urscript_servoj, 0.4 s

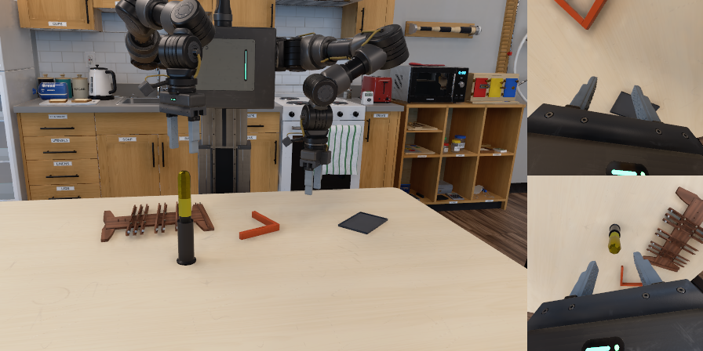R joints 110 -5 -127 53 -70 39 14, 648 -76 292, 0 0 -100, -71 -71 0, 62. L joints 98 37 -125 121 -61 -9 -132, 426 272 122, 0 0 -100, -86 51 0, 60. Torso joints 770. Base. Camera 1658 42 503, -96 6 -27, 6 100 2
servoj([1.9144, -0.0941, -2.2193, 0.9204, -1.2188, 0.6757, 0.2430]) # right
rq_move(112) # right
servoj([1.7170, 0.6540, -2.1797, 2.1072, -1.0586, -0.1538, -2.2964]) # left
rq_move(116) # left
set_torso([0.770])
set_base([0.000, 0.000, 0.0000])

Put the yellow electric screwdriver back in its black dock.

halt
